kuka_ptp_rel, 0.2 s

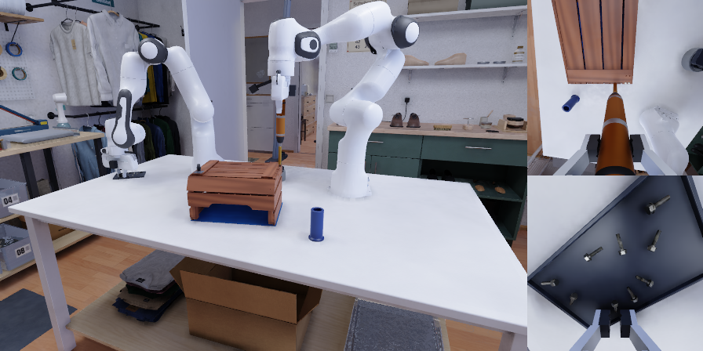R joints -53 22 -5 150 14 8 -72, 258 -726 19, 0 0 -100, 0 100 0, 10. L joints 45 -39 -6 149 -3 69 -35, 331 143 371, 1 -2 -100, -97 -23 -1, 31. Camera 1372 523 468, -88 -38 -29, -39 92 -1

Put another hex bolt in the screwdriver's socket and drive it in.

R: PTP_REL {A1 0.24, A2 -0.48, A3 -0.27, A4 0.16, A5 -0.16, A6 0.34, A7 0.14}
L: PTP_REL {A1 0.02, A2 -0.04, A3 0.05, A4 0.25, A5 0.03, A6 -0.22, A7 0.06}
L: GRIP(0.0)
